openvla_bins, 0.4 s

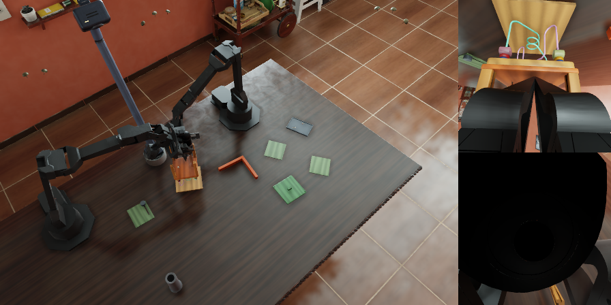R -156 -23 1329, 63 26 74, 33 77 -55, 36. L -188 26 1450, 15 98 12, 99 -15 6, 0. Camera 1317, -3 -57 -82

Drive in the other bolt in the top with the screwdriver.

129 121 120 129 129 129 121 128 128 128 128 128 128 0
